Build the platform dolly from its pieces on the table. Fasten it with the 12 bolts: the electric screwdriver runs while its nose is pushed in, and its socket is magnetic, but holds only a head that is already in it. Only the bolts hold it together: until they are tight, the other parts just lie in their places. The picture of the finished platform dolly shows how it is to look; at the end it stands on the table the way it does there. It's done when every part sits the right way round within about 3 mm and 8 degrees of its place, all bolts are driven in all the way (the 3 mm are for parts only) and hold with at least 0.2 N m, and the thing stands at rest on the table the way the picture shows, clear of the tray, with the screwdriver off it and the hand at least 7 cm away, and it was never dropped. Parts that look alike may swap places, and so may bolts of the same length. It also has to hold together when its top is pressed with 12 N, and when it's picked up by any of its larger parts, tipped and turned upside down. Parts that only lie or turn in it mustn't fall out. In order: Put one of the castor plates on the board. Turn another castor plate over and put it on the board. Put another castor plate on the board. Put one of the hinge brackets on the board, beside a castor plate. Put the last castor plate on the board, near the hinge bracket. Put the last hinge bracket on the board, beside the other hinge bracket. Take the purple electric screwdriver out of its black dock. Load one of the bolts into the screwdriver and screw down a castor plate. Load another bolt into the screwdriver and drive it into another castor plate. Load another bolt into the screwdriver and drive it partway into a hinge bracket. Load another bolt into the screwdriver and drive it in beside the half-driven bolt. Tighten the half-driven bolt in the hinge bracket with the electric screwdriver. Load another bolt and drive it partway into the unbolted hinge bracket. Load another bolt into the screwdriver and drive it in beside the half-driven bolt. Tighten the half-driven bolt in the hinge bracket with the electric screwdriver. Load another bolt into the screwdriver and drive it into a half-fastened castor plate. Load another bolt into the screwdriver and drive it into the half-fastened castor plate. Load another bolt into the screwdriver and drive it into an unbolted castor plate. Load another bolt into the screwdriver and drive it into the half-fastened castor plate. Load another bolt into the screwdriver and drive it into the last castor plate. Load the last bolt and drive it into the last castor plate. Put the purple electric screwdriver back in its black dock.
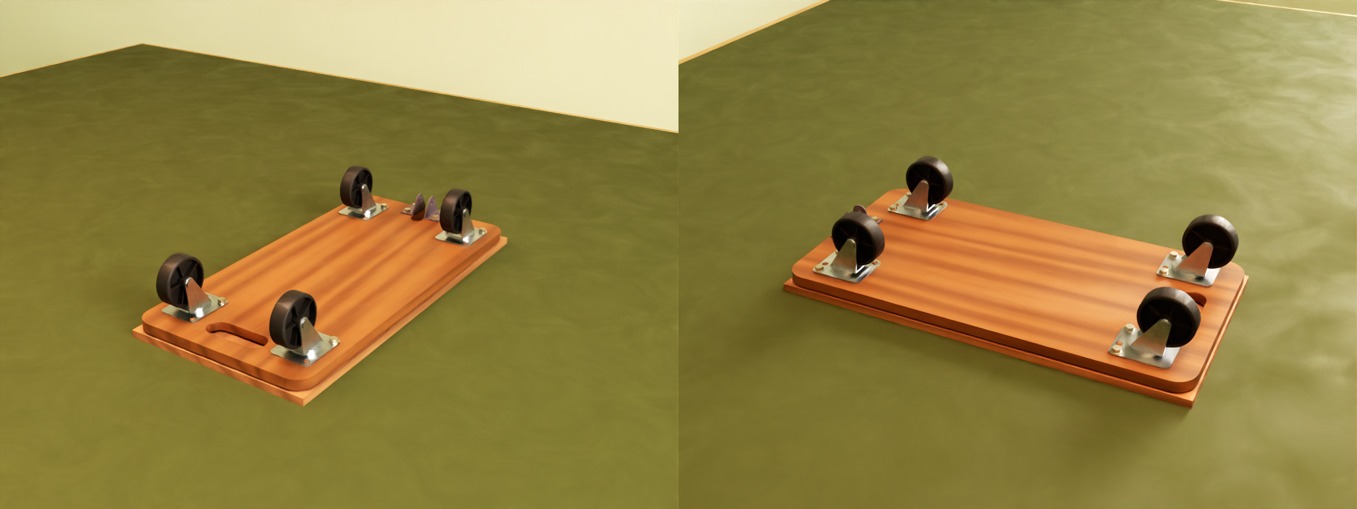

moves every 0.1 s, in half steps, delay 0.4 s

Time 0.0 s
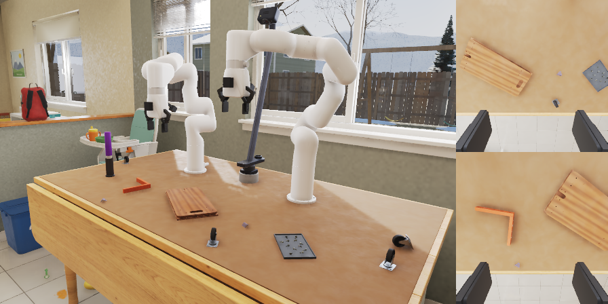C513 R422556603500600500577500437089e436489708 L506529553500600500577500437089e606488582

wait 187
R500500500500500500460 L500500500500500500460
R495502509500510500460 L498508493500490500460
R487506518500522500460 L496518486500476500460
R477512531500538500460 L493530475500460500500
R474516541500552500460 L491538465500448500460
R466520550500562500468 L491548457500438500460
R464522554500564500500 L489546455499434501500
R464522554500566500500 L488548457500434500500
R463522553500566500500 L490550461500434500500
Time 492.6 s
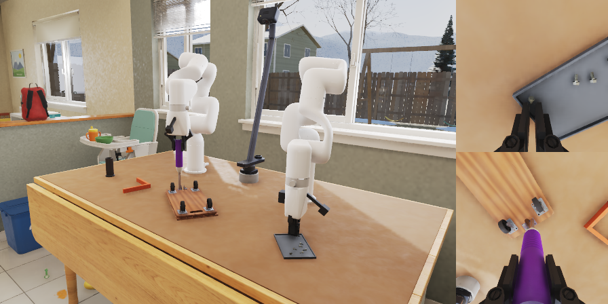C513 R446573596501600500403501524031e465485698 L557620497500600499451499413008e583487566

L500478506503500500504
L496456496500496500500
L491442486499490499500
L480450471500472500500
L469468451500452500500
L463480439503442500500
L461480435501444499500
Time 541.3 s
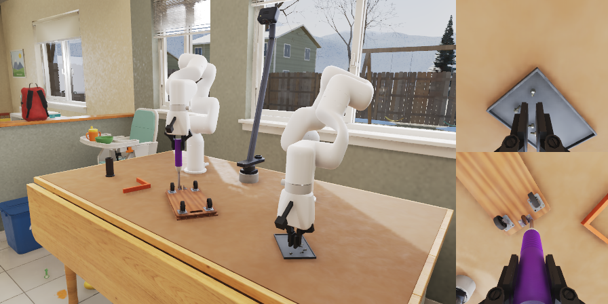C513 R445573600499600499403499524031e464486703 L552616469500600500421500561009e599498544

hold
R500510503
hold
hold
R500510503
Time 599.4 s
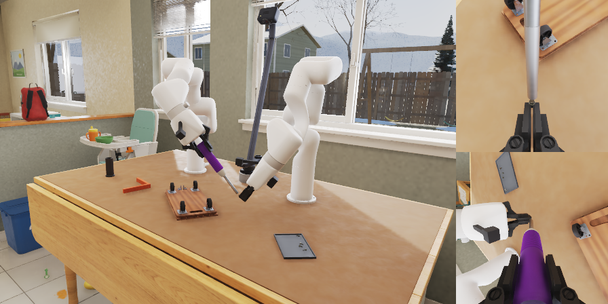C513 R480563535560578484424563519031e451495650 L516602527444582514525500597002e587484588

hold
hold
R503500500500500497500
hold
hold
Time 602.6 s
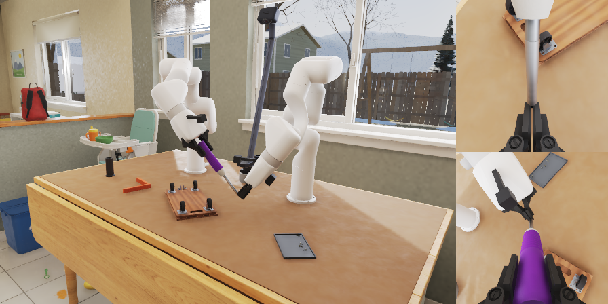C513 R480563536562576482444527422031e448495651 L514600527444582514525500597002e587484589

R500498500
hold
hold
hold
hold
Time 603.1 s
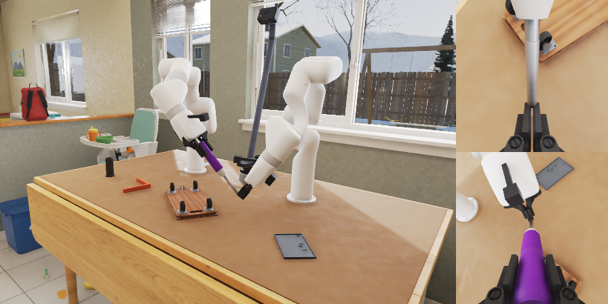C513 R480562536562576482449523417031e448495651 L514600527444582514525500597002e587484589

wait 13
L500502500500500500514
L500502500500500500506
hold
hold
L503504500
L513518498
R497496503500502500500 L525528493499496499500
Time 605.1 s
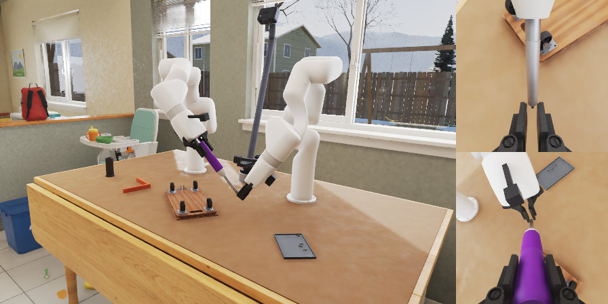C513 R481562536562576483449523417031e448495651 L514600527444582514525500597016e587484588

R495490514503508503500 L536526484500488497500
R491482524503514506500 L538508475498474496500
R488474537505520510500 L533476470498458493503
R483472549506526514500 L527450465499444489500
R479464559508532515500 L521442462499438489500
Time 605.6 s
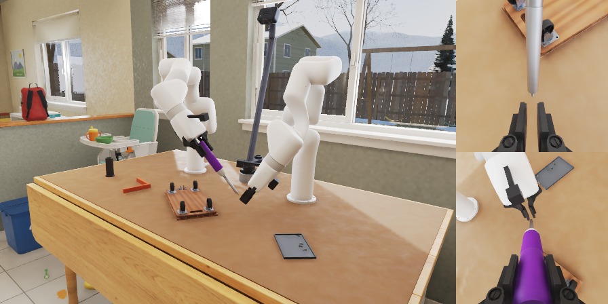C513 R480562537561577482446523419031e448494653 L519605525444582512521500598012e586484586

R478468566511534515500 L521450465502438489497
R474474568512536516500 L521452465502438489500
R475486564512536516500 L521458468504438490500
R479496562513536515500 L521466468505438491500
R479500565516534515500 L521472465507438490500e447510538
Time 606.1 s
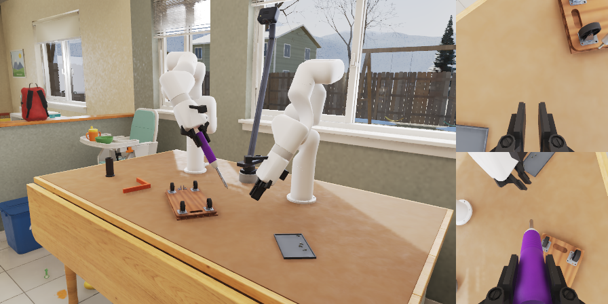C513 R475554551545585473425520437031e453486672 L527594516452587486472500596015e593487602

R476498568516534515500 L524482465508438491500
R476496568515534513500 L525492469508438494500
R481498569516534512500e507504552 L523498469508440494500
R481500572518534510500 L521500468508440494500
R478500569519534509500 L524502471510438495500
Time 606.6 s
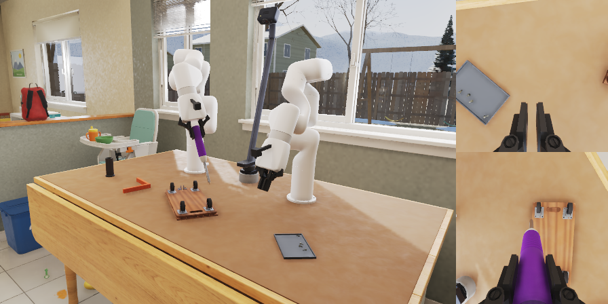C513 R468553569522594474406513469031e457484691 L533586507474592469423500564010e582490614

R478498566520532510500 L524498468511438497500
R479500568522532509500 L522498466511438499500
R482504565519530506500 L521500468510438501500e460498461
R481514556517526505500 L520502469510436501500
R486526542514520502500 L521504471510438501500
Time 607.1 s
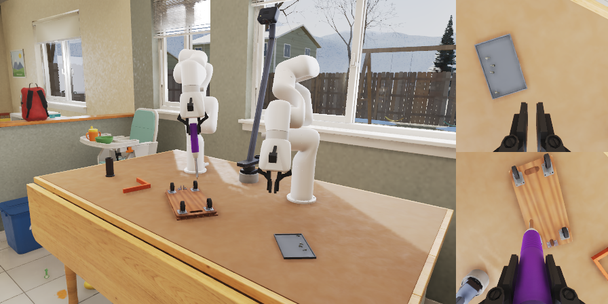C513 R463553587505599485400506502031e460485703 L539585498496595470401500512010e568490610

R491534524509512502500 L523506469510440504500
R498538511504506501500 L523510469509440505500
R503538503 L525518469509438505500e507492433
R501536499 L524526471507438507500
R501528499 L523534472507438507500
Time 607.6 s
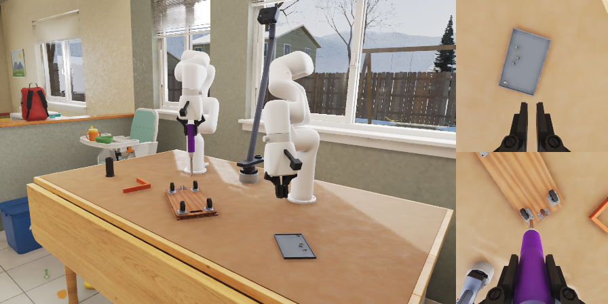C513 R459558600499600498403500524031e463487708 L545586489509598482411500454010e561488596

R500518500 L520536472506444508500e547494427
R500508500 L517532475503450508500e493506454
L512532478500460508500
L512542481502460507500
L521550471500450508500
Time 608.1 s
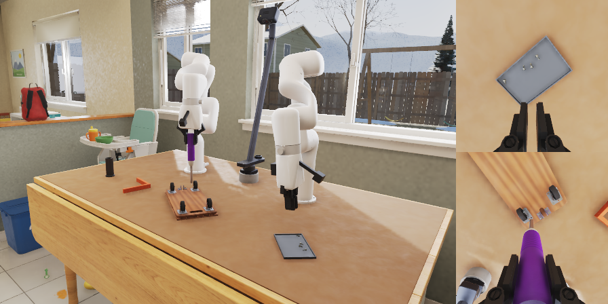C513 R459567600499600499403500525031e463486707 L552594481509599495451501413010e569486576

L516558471500450508500
L517556475499456507500
R500498500501500501500 L510550482499470507500
L505540491499486504500e486516474
L501532499
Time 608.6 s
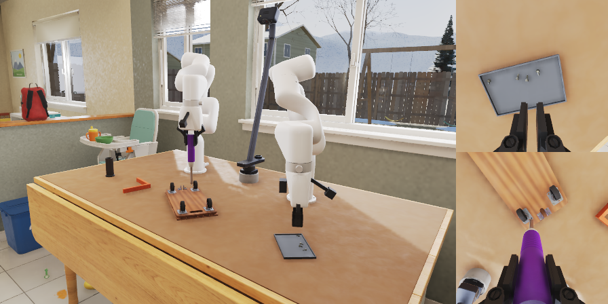C513 R459567601499600499403500525031e463486707 L555606475503600500491500400010e552493567

L499516501
L501506501
hold
hold
hold
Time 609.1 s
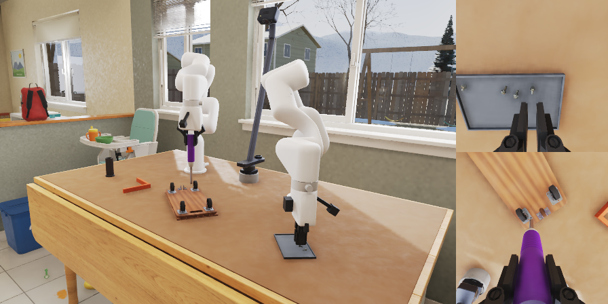C513 R459567601499600499403499525031e463486706 L556616473500600500505500400010e547497560

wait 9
R500502500
R500508500
R500514500
R500512497
R500508497
R500506500
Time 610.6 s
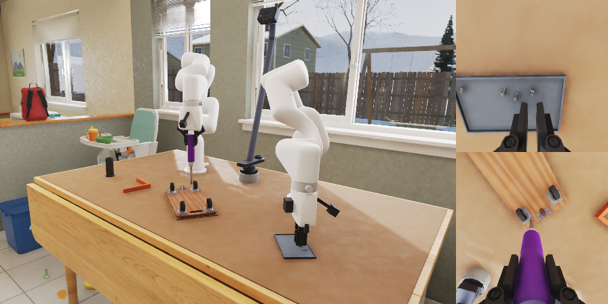C513 R459568601499600499403499525031e463486706 L557616472500600500505500400010e547497560

hold
R500500500
hold
hold
hold
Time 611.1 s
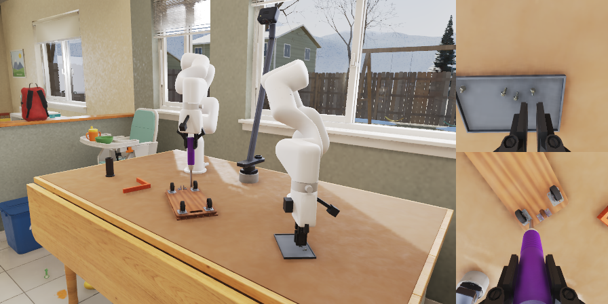C513 R459571600499600499403499525031e462486705 L557616472500600500505500400010e547497560

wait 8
R501500499
hold
R500500497
hold
R500498497
R503498500
hold
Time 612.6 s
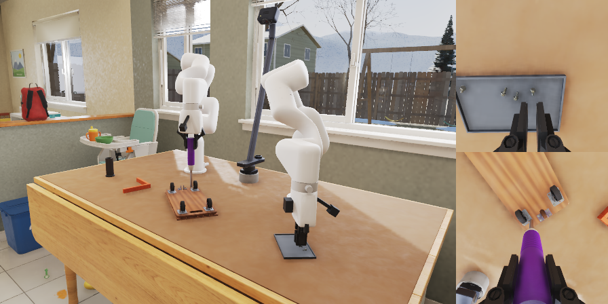C513 R459571600498600499403499525031e462486705 L557616472500600500505500400010e547497560

R500500503
hold
R497500503
R497500500
hold
